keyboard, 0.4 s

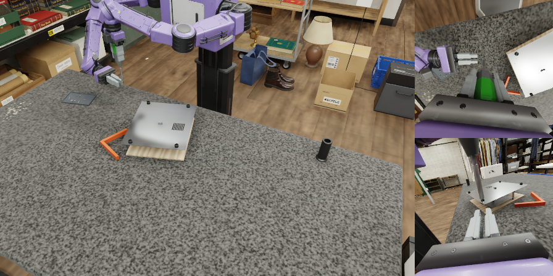R -419 800 1340, 80 10 -59, -60 0 -80, 12. L -390 652 1317, 0 100 -1, 68 0 -73, 33. Base. Camera 919, 1 65 76, 100 -1 0

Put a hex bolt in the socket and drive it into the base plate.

R> a28 w17 k3 q4 j5 L> d61 r1 s56 x10
